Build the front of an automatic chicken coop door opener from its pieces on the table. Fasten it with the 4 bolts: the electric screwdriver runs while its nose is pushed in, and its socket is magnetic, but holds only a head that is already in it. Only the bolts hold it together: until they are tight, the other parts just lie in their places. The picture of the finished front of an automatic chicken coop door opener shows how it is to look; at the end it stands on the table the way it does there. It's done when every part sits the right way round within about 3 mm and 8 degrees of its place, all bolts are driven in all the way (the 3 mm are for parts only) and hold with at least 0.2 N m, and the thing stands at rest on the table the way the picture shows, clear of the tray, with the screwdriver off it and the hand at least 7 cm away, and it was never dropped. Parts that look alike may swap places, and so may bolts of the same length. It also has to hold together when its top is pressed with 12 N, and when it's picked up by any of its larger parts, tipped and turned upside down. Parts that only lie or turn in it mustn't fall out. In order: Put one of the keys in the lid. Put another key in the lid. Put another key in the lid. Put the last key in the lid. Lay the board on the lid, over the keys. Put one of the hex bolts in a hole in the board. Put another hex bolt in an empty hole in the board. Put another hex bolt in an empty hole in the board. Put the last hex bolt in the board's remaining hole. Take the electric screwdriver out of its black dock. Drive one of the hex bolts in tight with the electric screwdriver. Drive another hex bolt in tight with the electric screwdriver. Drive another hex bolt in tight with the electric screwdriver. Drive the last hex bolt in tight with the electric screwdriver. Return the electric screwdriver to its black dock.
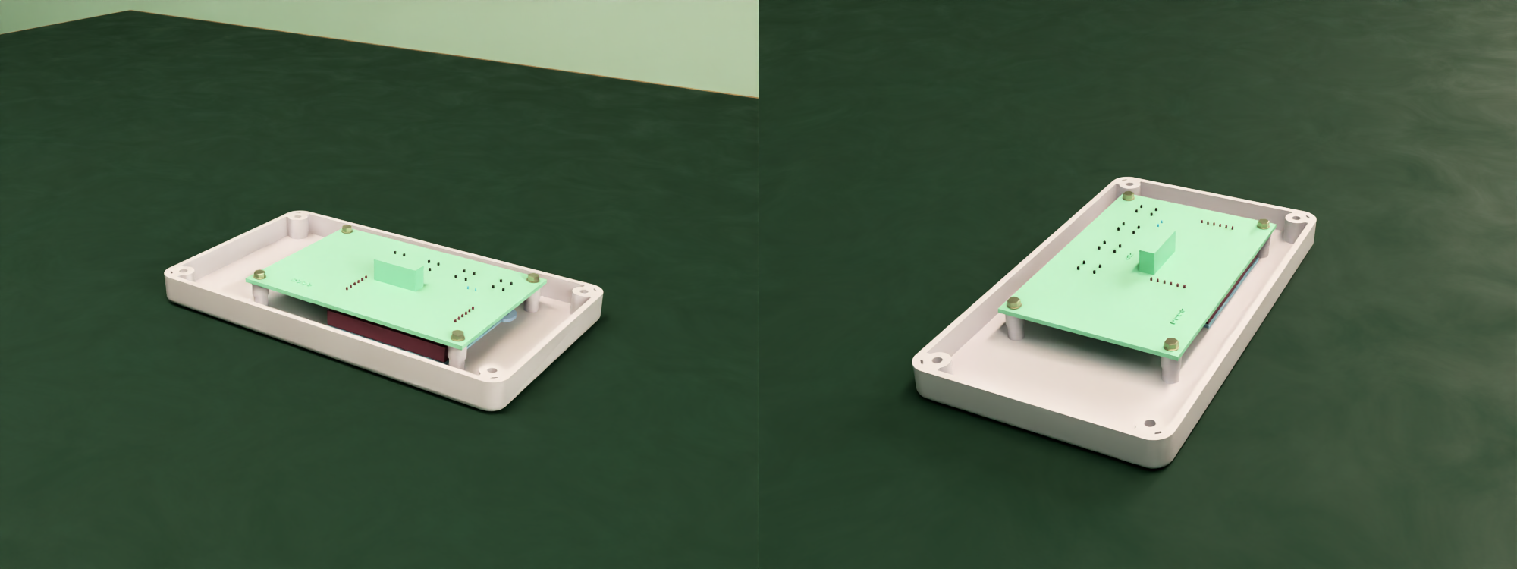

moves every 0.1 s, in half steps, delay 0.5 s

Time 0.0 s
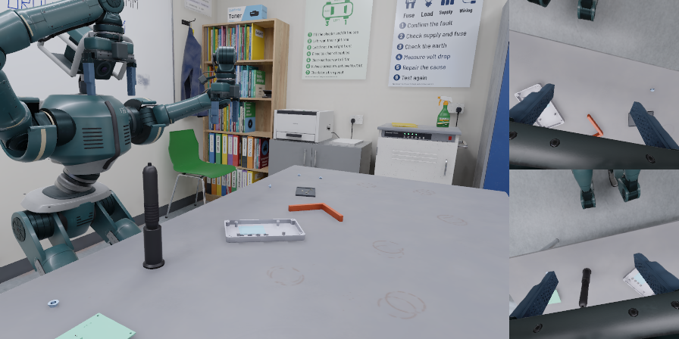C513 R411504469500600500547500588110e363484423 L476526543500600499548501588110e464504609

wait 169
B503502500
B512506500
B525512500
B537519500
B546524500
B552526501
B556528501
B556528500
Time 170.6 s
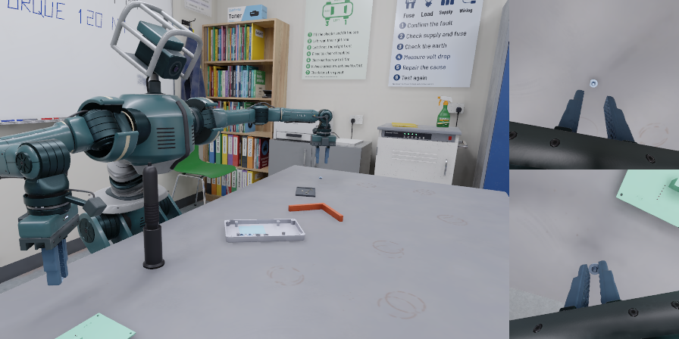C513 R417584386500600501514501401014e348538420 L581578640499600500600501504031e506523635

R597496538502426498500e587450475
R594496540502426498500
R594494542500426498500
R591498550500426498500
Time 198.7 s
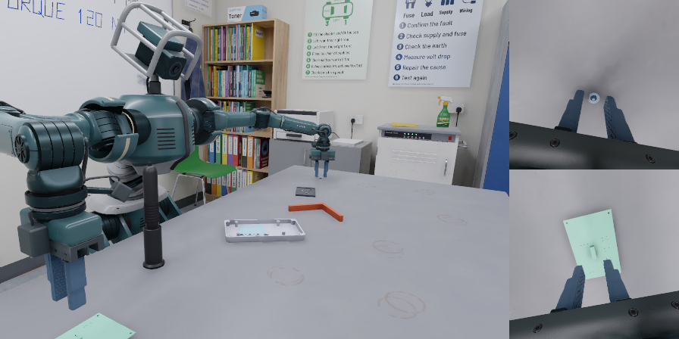C513 R438574355500600500587500450028e381519405 L581595640499600500600501506031e507527635

hold
hold
hold
hold
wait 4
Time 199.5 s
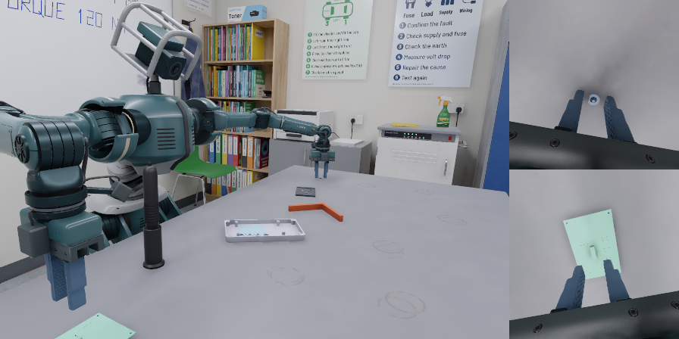C513 R438574355500600500587500450028e381519405 L581595640500600500600500506031e507527635

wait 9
L500500500500500500470
hold
hold
hold
hold
hold
hold
hold
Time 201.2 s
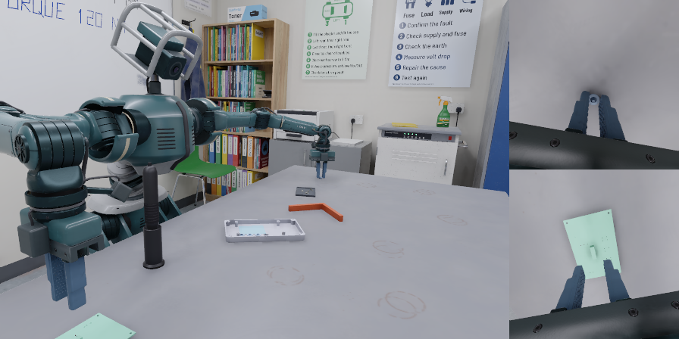C513 R438574355500600500587500450028e381519405 L581595640500600500600500506015e507527635

hold
hold
hold
hold
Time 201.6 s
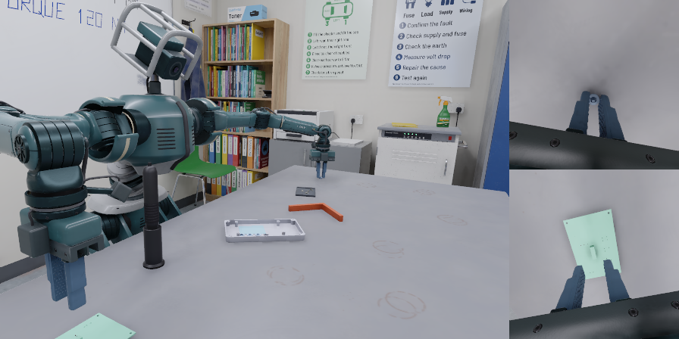C513 R438574355500600500587500450028e381519405 L581595640500600500600500506015e507527635

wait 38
L500498500
L498484500
L498464500
L497448494
L494442483
L484452460500508500500
L474470437500518500500
L466486418500524502500
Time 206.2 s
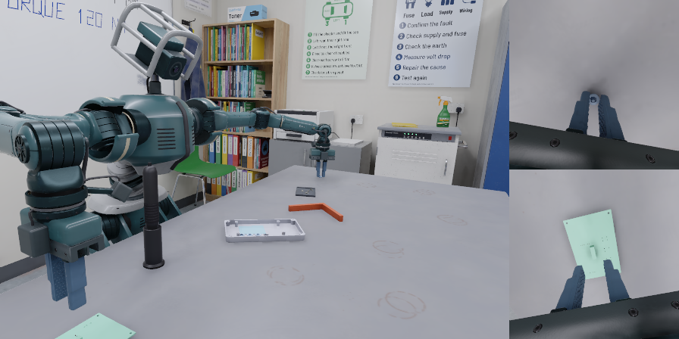C513 R438574355500600500587500450028e381519405 L581593640500600500600500506015e507527635

L463496406500526502500
L462502402500526502500e489496509
L460502403498524500500
L460502401498524500500
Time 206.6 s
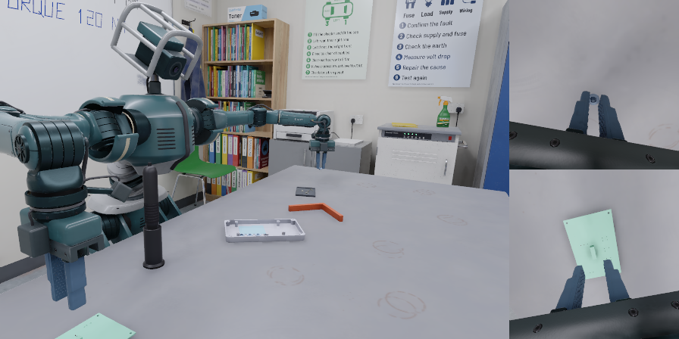C513 R438574355500600500587500450028e381519405 L579582634500600500600500502015e504525638

L462504402500524502500
L462502400500526502500
L462502400500526502500
L462502402498524500500e525486476
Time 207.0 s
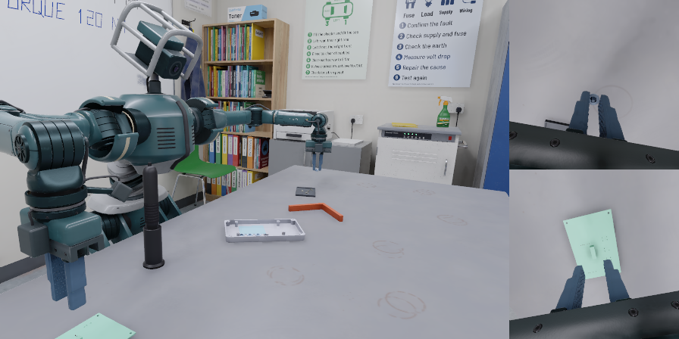C513 R438574355500600500587500450028e381519405 L571581614500600501599500483015e501525641

Re500504500 L462504402498524500500
L462502402498524500500e532486467
L462502404500524502500
L462500402500526500500
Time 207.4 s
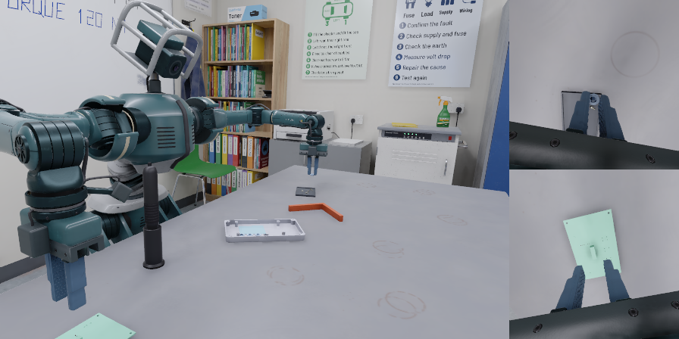C513 R438574355500600500587500450028e381518405 L562582593500600501594500466015e502525639

L460506401500526500500
L462502402498524500500e538486442
L460500403498524502500
L462498404500524500500
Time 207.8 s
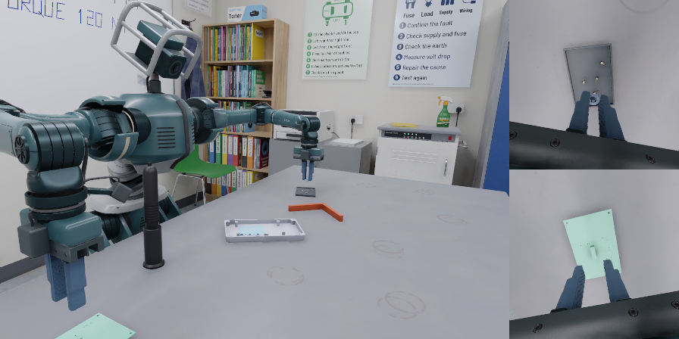C513 R438574355500600500587500450028e381518405 L554582572500600501586500450015e508523633

L462500402500524500500
L464500402500524500500
L464498402498526502500
L464500402498526502500e523490412
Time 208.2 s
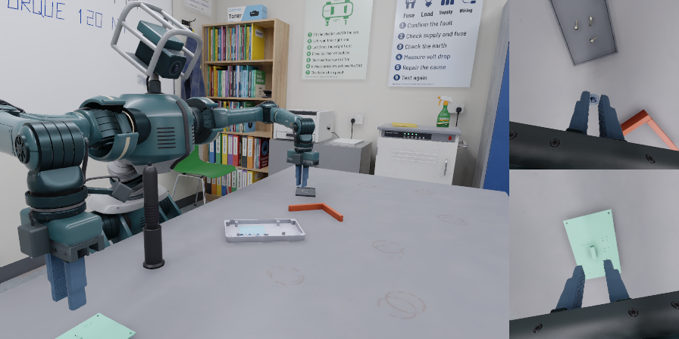C513 R438574355500600500587500450028e381519405 L546583552500600501576500435015e517520622

L462502400498524500500
L462502400500524498500
L460502401500524500500
L460500403500524500500
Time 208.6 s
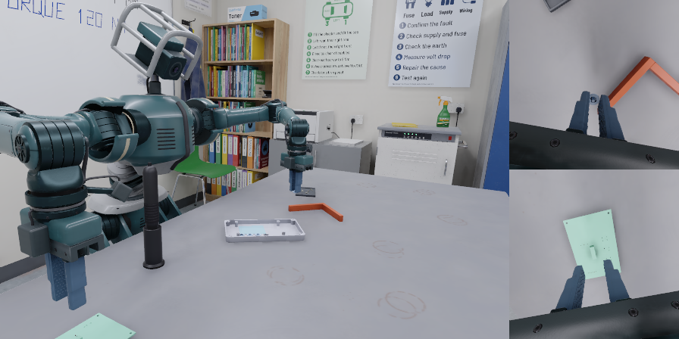C513 R438574355500600500587500450028e381519405 L538583531500600501562501422015e524518606

L461498406498524500500
L461498406498526500500
L461498406498526500500
L462498404498524500500
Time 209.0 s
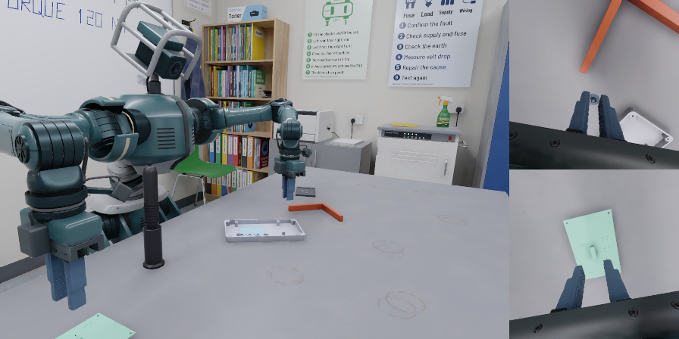C513 R438574355500600500587500450028e381519405 L529583509500600501547501412015e528516586

L463500406500522500500
L468508418500520500500
L476516437498516500500
L488528463498510500500
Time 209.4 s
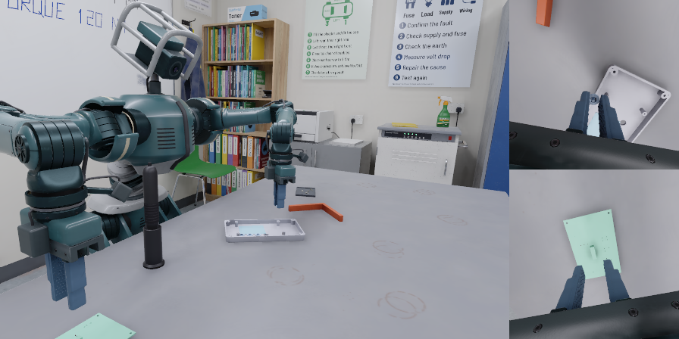C513 R438574355500600500587500450028e381519405 L519583486500600501527501404015e526518560

L496538481
L499538494
L500528498
L500516500
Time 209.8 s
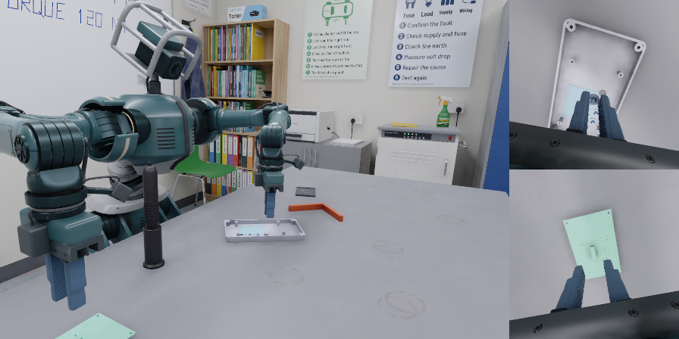C513 R438574355500600500587500450028e381519405 L513584471500600501514501401015e520519546

hold
hold
hold
hold
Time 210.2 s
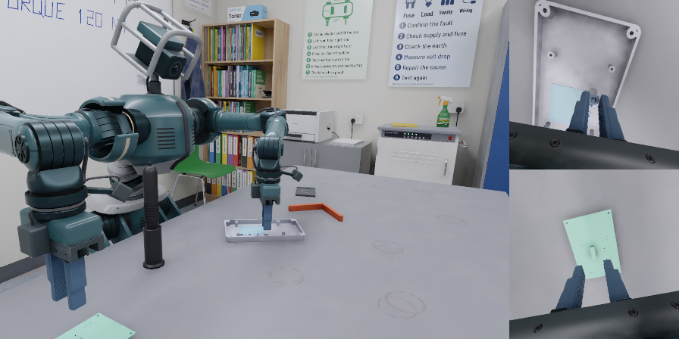C513 R438574355500600500587500450028e381519405 L512591467499600501511501401015e518524541

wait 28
L500502502
L500504502
L500506502
L500506500
L500506500
L500506500
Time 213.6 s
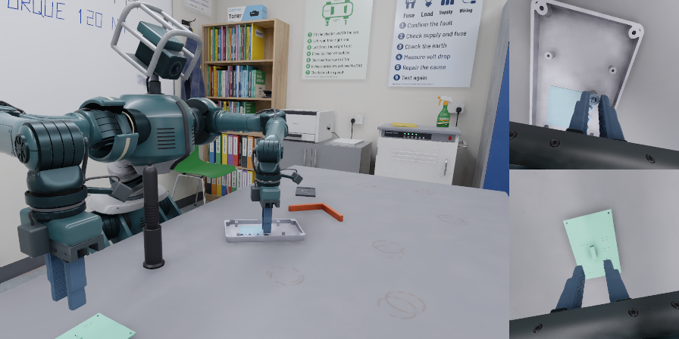C513 R438574355500600500587500450028e381519405 L512592467500600501511501401015e518525540

L500504500
L500504500
hold
L500502502
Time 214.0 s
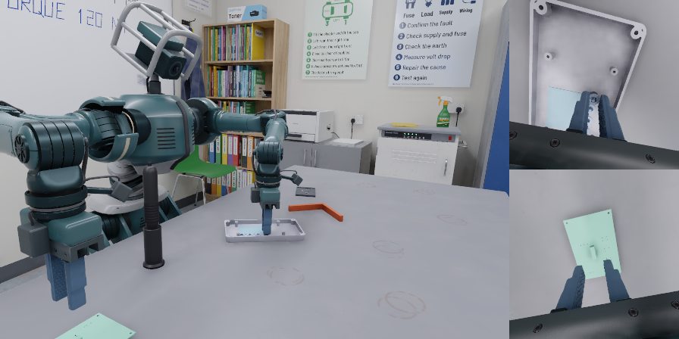C513 R438574355500600500587500450028e381519405 L512593467500600501512501401015e518525541

L500502502
L500502500
hold
L500500498
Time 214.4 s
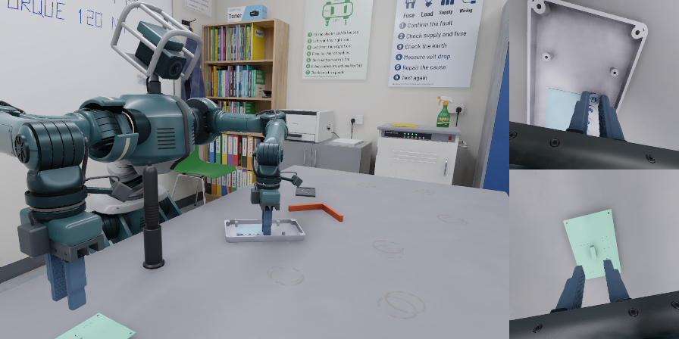C513 R438574355500600500587500450028e381519405 L512594467500600501512501401015e518526541

L502500498
hold
hold
L500502500
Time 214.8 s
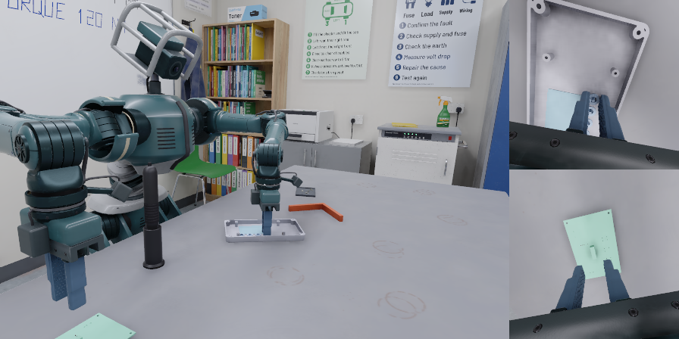C513 R438574355500600500587500450028e381519405 L512595467500600501512501401015e518526541

hold
L498506502
hold
L500506500500500500500
L500502500
hold
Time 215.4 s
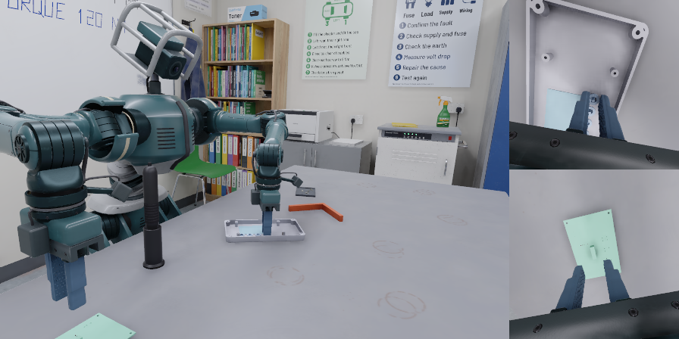C513 R438574355500600500587500450028e381519405 L512594467500600501512501401015e518526540

hold
hold
hold
hold
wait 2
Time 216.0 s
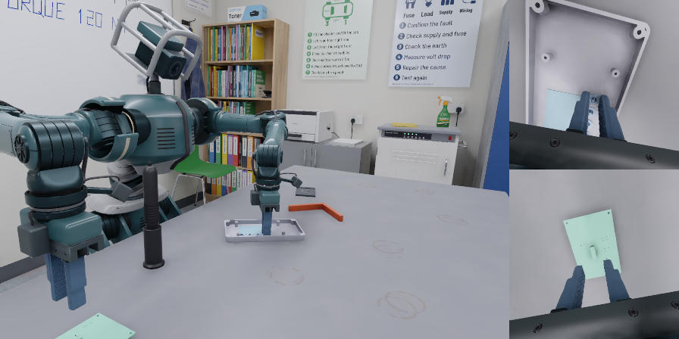C513 R438574355500600500587500450028e381519405 L512595467500600500512500401015e518526541

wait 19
L500500498500500500514
L500500498500500500505
hold
hold
hold
hold
hold
hold
hold
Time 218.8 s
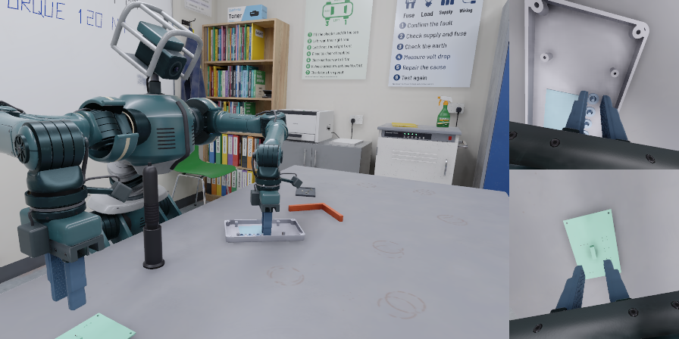C513 R438574355500600500587500450028e381519405 L512595467500600501512501401020e518526540

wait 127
R500510500 L500492500
R500526500 L500474500
R500542500 L504456504
R502552500 L505442513
R502550500 L511444529500506500494
R500538500 L519458550500514500500e521466550
R498522500 L527474573500522500500
L531486590500526500500
